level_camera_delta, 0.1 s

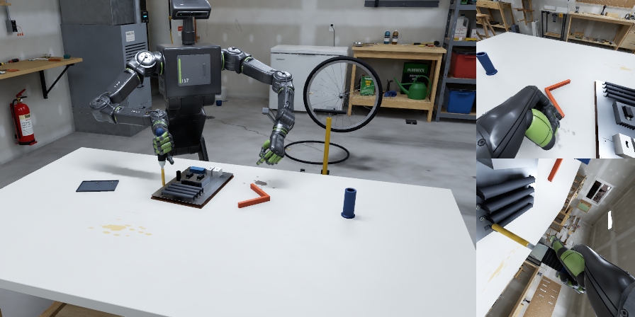R -307 529 1408, -46 25 -85, 89 4 -46, 0, tips 65 96 78, 21 30 70, 5 29 61, -11 28 55, -27 37 70. L 87 618 1556, -63 77 -8, -24 -10 96, 0, tips 21 -44 80, 17 -47 124, 6 -44 74, -10 -40 66, -22 -38 60. Base. Camera 1476, 0 36 93, 100 0 0

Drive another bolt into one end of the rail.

R502492502500501500501t499499502i500499497m500502498r500501498l500500497 L500500500t500500500i500500500m500500501r500500500l500500500 B500500500
